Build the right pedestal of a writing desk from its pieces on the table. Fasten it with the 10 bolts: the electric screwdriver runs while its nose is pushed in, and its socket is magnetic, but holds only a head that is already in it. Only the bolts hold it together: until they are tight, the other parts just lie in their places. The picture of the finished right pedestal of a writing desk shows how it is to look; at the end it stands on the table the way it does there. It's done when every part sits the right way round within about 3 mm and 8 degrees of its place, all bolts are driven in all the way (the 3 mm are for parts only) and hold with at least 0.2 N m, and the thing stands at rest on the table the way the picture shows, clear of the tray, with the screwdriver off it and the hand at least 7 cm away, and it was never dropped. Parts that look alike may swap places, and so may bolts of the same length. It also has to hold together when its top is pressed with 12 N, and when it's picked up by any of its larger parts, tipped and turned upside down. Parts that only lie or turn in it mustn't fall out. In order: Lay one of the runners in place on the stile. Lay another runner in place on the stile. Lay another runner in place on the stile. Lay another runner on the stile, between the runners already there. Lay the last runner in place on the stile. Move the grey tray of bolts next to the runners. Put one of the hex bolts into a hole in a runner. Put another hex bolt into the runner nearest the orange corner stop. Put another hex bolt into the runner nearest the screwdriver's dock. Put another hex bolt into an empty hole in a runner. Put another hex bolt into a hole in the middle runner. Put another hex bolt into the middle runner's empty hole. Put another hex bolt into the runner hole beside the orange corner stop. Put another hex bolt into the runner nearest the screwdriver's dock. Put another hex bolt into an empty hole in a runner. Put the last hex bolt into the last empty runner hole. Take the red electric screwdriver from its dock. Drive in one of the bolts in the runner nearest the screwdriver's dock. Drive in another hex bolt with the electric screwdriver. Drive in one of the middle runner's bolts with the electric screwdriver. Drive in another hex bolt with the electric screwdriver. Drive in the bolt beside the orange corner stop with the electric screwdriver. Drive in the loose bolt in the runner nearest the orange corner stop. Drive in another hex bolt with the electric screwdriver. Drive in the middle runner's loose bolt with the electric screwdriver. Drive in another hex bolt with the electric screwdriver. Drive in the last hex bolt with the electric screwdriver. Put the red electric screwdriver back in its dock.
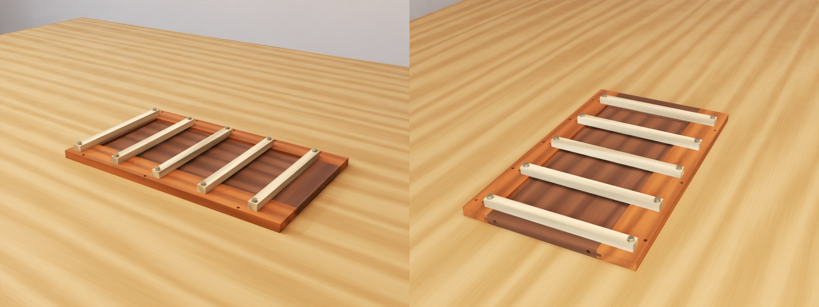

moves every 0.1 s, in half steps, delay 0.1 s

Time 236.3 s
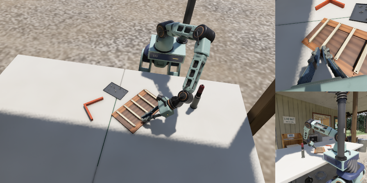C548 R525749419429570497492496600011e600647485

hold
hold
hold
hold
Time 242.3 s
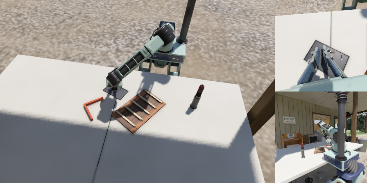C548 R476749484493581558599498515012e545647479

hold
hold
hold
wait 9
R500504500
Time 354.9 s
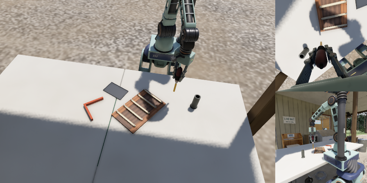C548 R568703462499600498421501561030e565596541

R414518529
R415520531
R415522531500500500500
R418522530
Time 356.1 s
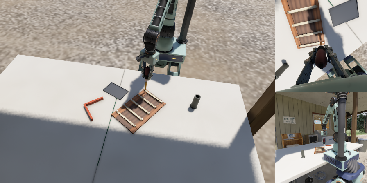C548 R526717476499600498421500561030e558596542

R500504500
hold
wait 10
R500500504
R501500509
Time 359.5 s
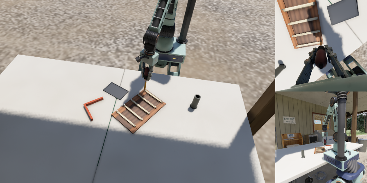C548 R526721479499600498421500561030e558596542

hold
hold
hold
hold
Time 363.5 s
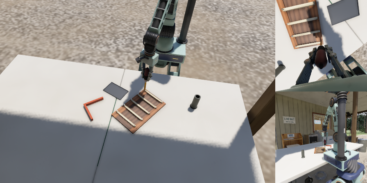C548 R526722479499600498421500561030e558596541

hold
R500508500
hold
hold
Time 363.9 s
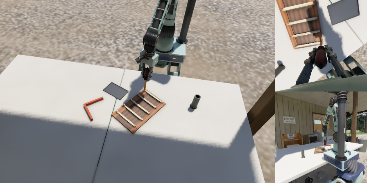C548 R526722479499600499421500561030e558596541

hold
hold
hold
hold
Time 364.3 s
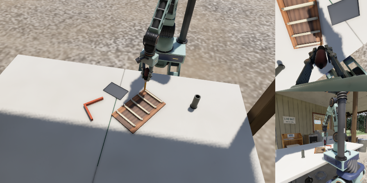C548 R526722479499600498421500561030e558596541

hold
hold
hold
hold
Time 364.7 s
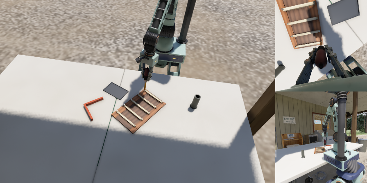C548 R526722479499600498421500561030e558596541

hold
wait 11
R498504499
R498500499500500500500
R498498499
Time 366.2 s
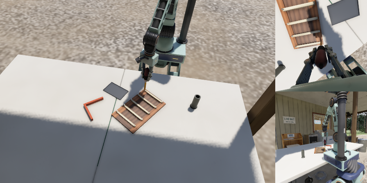C548 R526722479499600498421500561030e558596541

R501498498500500500500
R497498501499500497500
R492500505494500493500
R487500510490500487500
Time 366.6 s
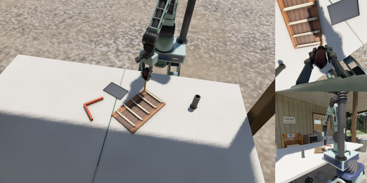C548 R525721479501600498421502561030e558596541

R484500513487502484500
R481500516486502482500
R475502520484500481500
R474504522484500481500
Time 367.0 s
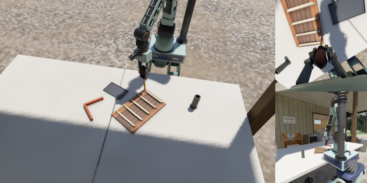C548 R521722482514598487423519561030e556596544

R475506520484500481500
R478508519484500481500
R479508515486500482500
R482508512489500485500
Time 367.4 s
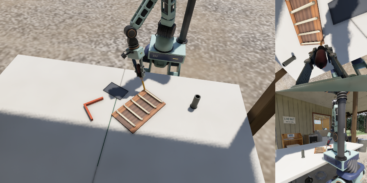C548 R516724487529592475427538557030e550597542

R486506509492500488500
R491502507494500493500
R494496504
R497490501
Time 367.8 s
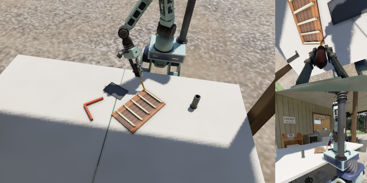C548 R513725488536588470430547554030e545599537

R496484499500500500500
R496482494501500503500
R497480486504500506500
R497482475510500513500
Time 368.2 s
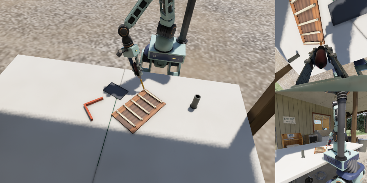C548 R513722487534589470430545555030e546598539

R495484468514500518500
R495486464517500522500
R496486462517500522500
R498488461517500522500
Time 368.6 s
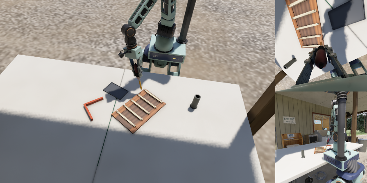C548 R512718480522596481425529559030e550597540

R498490461517500524500
R498494461517500522500
R499496465514500518500
R500502472511500515500
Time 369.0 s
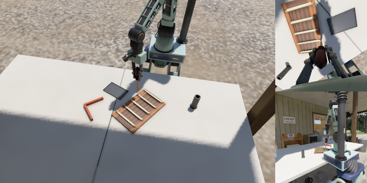C548 R511716472506600494421508561030e553598536

R502506484506500511500
R501508492
R501506498
hold
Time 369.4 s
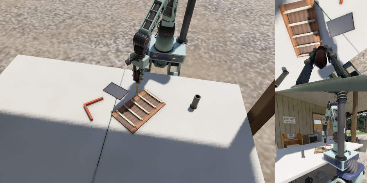C548 R512718469499600498421500561030e555599531

hold
hold
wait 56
R504500500
R511500498
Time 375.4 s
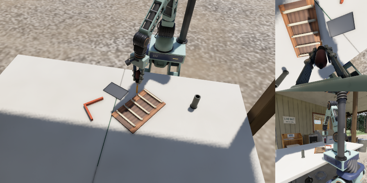C548 R512718469499600498421501561030e555599531

R512500496
R510500497
R507502498
R505502498
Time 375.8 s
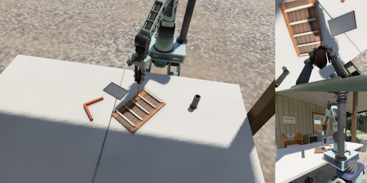C548 R514719468499600498421501561030e555599531

R503502499
R500504500
R499504502
R499504502
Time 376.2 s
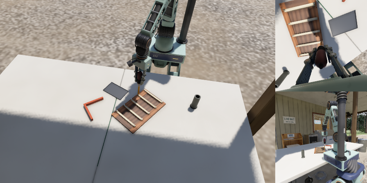C548 R514719468499600498421501561030e555599531

R499508502
R500510500
R500510500
hold
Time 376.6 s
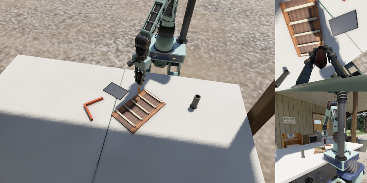C548 R515720468500600498421501562030e555600530

R500508500
R500508500
hold
hold
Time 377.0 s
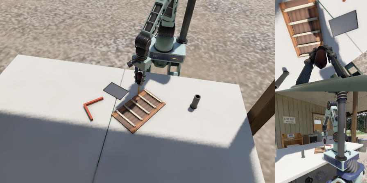C548 R514721468499600498421501562030e555600530

R500506500
hold
hold
hold
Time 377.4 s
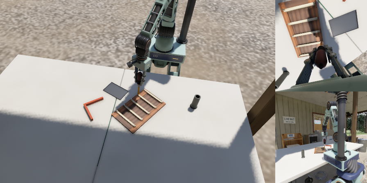C548 R514721467499600498421501562030e555600529

hold
hold
hold
hold
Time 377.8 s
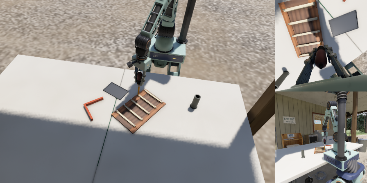C548 R514721467499600498421501562030e555600529

hold
hold
R500506500
R500508500
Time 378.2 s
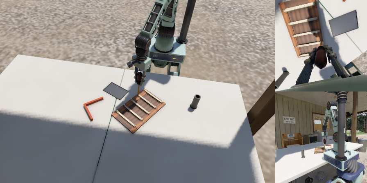C548 R514721467499600498421501562030e555600529

R500510500
hold
hold
hold
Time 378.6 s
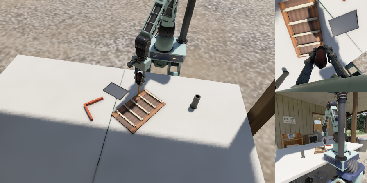C548 R514721467500600498421501562030e555600529

hold
hold
R500508500
hold
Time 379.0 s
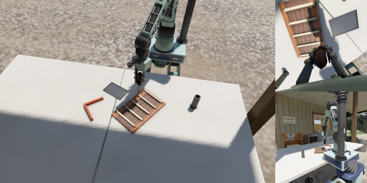C548 R514721467500600498421501562030e555600529

hold
hold
hold
R500508500
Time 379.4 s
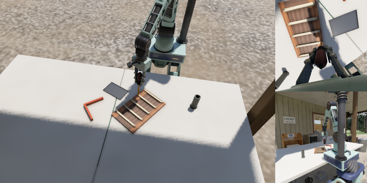C548 R514721467500600498421501562030e555600529

hold
hold
R502508501
hold
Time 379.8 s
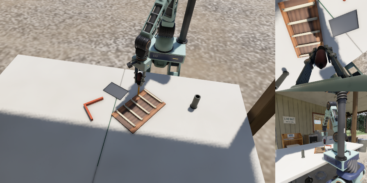C548 R514721467500600498421501562030e555600529

hold
R500508500
hold
hold
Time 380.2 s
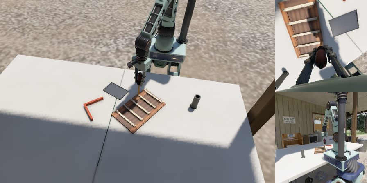C548 R514722467499600498421501562030e555600529

R500508500
hold
hold
hold
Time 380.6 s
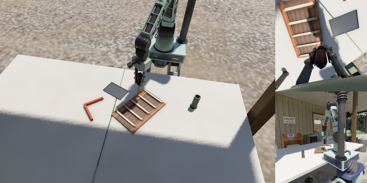C548 R514722467499600498421501562030e555600529

hold
hold
hold
hold
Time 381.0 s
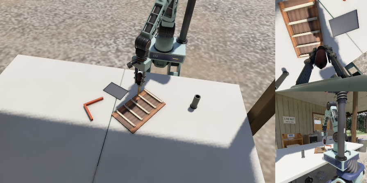C548 R514722467499600498421501562030e555600529

R500508500
hold
hold
R500508500
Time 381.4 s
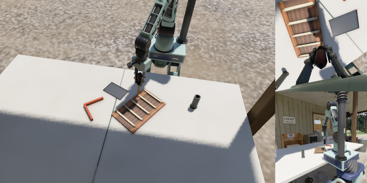C548 R514722467499600498421501562030e555600528

hold
hold
hold
hold
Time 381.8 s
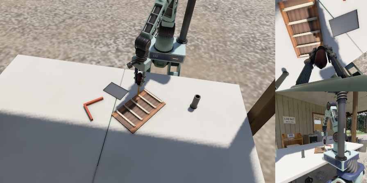C548 R514722467500600498421501562030e555600528

R502508501
hold
hold
hold
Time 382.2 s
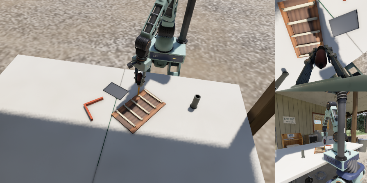C548 R514722467499600498421501561030e555600528

hold
hold
hold
hold
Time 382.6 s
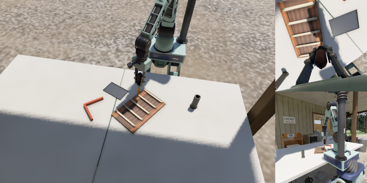C548 R514722467499600498421501562030e555600528

hold
hold
hold
hold
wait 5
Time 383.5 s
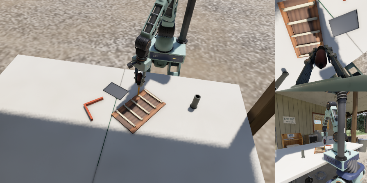C548 R514722467499600498421501562030e555600528

hold
hold
hold
hold
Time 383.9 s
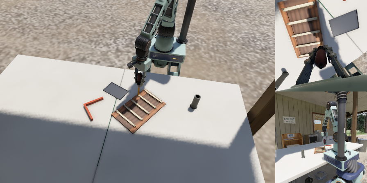C548 R514722467499600498421501562030e555600528

hold
hold
hold
R500504500
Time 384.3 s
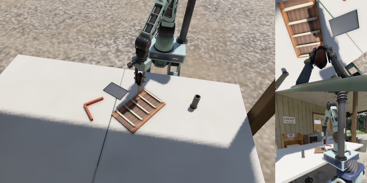C548 R514722467499600498421501562030e555600528

R501500498
R501498498
R498498499
R494500504496500494500
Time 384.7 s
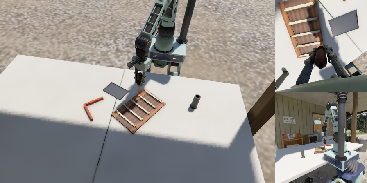C548 R514721467499600499421500561030e555600529

R488500508491500490500
R484500513488500487500
R482500514487500484500
R478502517486500482500
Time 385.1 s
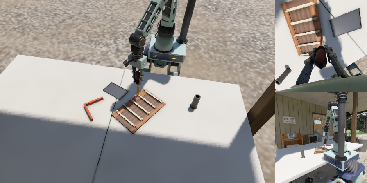C548 R512722470508599491421512561030e552600531

R473504520484502481500
R472506521484502481500
R473506520486500482500
R476508518486500482500
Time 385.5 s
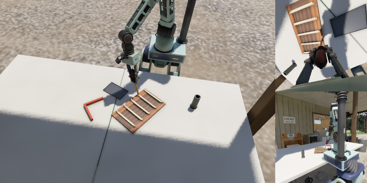C548 R506723473524595479425532558030e546600532

R479508515487500484500
R487506512490500487500
R493504508494500493500
R496500505
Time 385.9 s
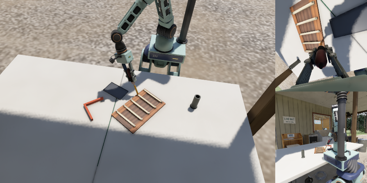C548 R502725476535589471430545555030e537603530

R497494503499500497500
R498486499
R497480497500500500500
R495478490502500505500
